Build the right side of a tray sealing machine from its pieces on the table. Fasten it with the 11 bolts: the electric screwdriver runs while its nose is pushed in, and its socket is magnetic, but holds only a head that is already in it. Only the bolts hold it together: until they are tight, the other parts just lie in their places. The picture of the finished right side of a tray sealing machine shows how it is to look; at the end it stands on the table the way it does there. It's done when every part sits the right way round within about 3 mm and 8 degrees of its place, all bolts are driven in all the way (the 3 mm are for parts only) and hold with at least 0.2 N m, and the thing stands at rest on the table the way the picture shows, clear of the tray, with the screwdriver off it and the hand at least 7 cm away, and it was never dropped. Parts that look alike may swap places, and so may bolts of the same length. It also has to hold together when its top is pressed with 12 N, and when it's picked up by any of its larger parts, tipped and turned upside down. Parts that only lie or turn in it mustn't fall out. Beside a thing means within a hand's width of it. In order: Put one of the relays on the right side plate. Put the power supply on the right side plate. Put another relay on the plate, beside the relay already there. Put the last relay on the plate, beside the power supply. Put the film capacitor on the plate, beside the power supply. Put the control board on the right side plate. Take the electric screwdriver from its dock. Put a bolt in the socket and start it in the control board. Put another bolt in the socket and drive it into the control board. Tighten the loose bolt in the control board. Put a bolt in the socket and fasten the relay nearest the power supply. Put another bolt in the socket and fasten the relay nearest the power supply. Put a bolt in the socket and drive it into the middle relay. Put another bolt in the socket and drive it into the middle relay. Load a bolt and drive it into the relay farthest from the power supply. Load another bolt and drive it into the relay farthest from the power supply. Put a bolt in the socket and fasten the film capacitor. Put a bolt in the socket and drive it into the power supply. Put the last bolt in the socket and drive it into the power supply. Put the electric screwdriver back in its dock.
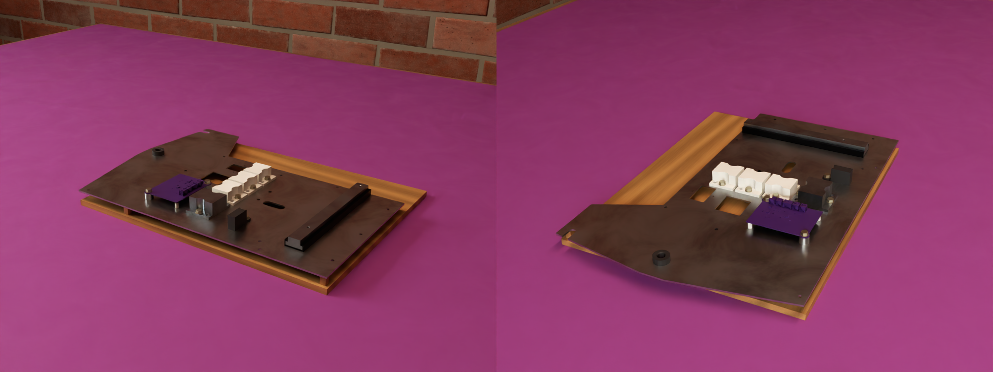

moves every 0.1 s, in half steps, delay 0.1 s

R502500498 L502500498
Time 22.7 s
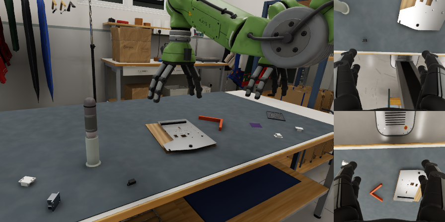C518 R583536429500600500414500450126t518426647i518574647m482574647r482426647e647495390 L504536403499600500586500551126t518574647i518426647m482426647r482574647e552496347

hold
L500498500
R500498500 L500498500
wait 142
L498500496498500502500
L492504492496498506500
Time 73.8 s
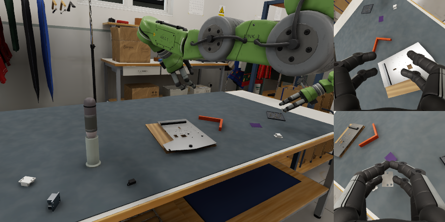C518 R646568506424561522552537577000t518496646i518506646m482513646r482478646e657511427 L521535463565567537503546411055t518541643i518470632m482470632r482530632e527496379

R414458494472514541500 L558462553493476436500t500489491i500505500m500505500r500495500
R416458496470512541500 L555464556491480436500t500492495e499520524
R416458496468512541500 L555464556489484434500t500494499
R414458494468510541500e478506491 L556466554489488434500t500495500e505528530
R414458492468508539500 L556472552491492442500t500501500i500504498m500504498r500496498
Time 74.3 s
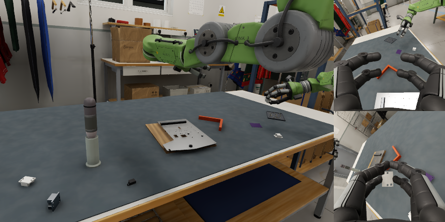C518 R623556505409536520541573555000t518496646i518506646m482513646r482478646e651509424 L537523479584525548542525413033t518526631i518477631m482477631r482523631e527499385

R414462492468504539500 L556484546492496452500t500498500i500500499m500500499r500500499
R412462494468502539500 L552492538494498466500i500499500m500499500r500501500e515520527
R410466494466500540500 L543502530497498480500
R408464492466498540500e474516499 L533506521
R406462492466498538500 L523506511
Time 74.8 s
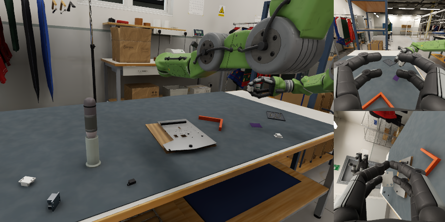C518 R598546504402508517513596526000t518496646i518506646m482513646r482478646e645510423 L551519491586496550550500413029t518523631i518478630m482478630r482522630e530504392

R404464492466494538500 L512506503
R404462492468492537500 L504500500
R408466494468492535500e471516513
R416470494471490529500 L500500498500500498500e498498502
R436476495479492523500e476516511
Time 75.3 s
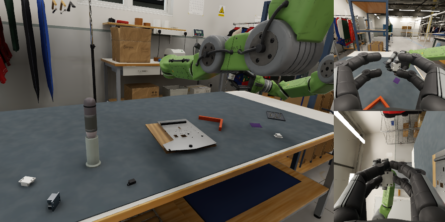C518 R572535502403480513479598494000t518496646i518506646m482513646r482478646e637513424 L554520494586495550551500414029t518523631i518478630m482478630r482522630e531506393

R460480496487494517500 Le498494504
R480490497490496508500
R492494498
hold
hold
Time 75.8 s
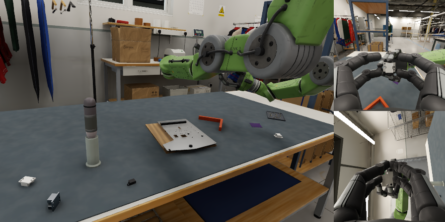C518 R562531501405469510468593481000t518496646i518506646m482513646r482478646e633515426 L554520494586494550550500414029t518523631i518478630m482478630r482522630e531505394

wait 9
L502498498
L506500500e502508502
L510502502
L514504503e506514502
Re498496504 L518504505
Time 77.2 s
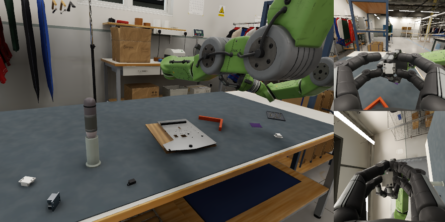C518 R562531501405469511468593481000t518496646i518506646m482513646r482478646e633515426 L555521494586494550550500414029t518523631i518478630m482478630r482522630e532507394

L520506507500498498500
L518502507
L516506505
L510502504
L506500502
